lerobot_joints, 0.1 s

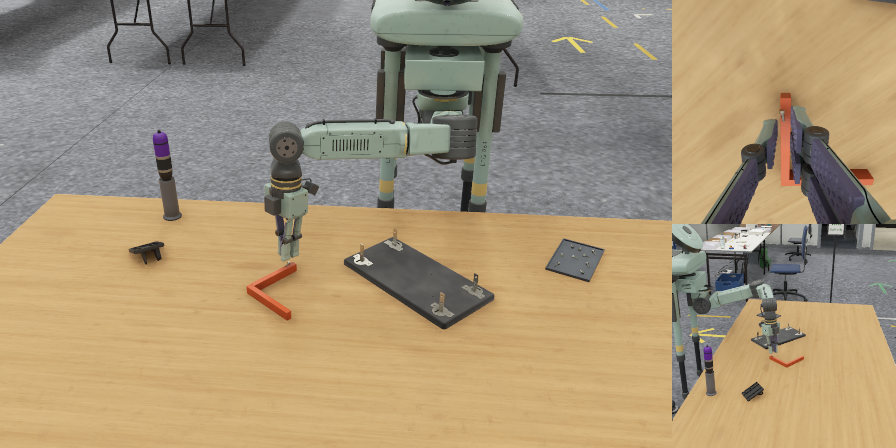R joints -7 107 90 84 -104 -89 -37, 700 -345 63, 6 -4 -100, 64 77 1, 12. Torso joints 521. Base. Camera 1841 -113 788, -86 -9 -50, -10 99 -1
{"j1.pos": -7.0, "j2.pos": 106.9, "j3.pos": 89.6, "j4.pos": 83.7, "j5.pos": -103.6, "j6.pos": -89.4, "j7.pos": -37.3, "grip.pos": 10, "t1.pos": 521.5, "forward.pos": 0.0, "left.pos": 0.0, "turn_left.pos": 0.0}

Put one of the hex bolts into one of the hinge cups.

{"j1.pos": -11.3, "j2.pos": 106.9, "j3.pos": 88.1, "j4.pos": 92.2, "j5.pos": -98.6, "j6.pos": -84.2, "j7.pos": -26.3, "grip.pos": 10, "t1.pos": 522.4, "forward.pos": 0.0, "left.pos": -0.1, "turn_left.pos": 0.0}
